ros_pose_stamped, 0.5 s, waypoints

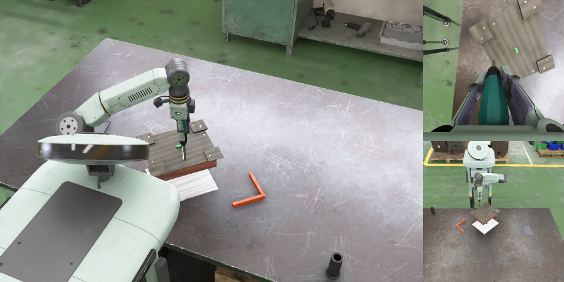R 599 10 343, 1 -1 -100, 96 27 0, 27. Base. Camera -470 -560 1448, 67 29 -69, 39 -92 -1
pose: {position: {x: 0.5995, y: 0.0105, z: 0.3434}, orientation: {x: 0.604, y: 0.797, z: -0.003, w: 0.006}}
gripper: {position: 0.0267}
base: {forward: 0.0000, left: 0.0000, turn_left: 0.000}

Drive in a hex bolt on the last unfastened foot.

pose: {position: {x: 0.5460, y: 0.0629, z: 0.3462}, orientation: {x: 0.573, y: 0.820, z: -0.004, w: 0.002}}
gripper: {position: 0.0003}
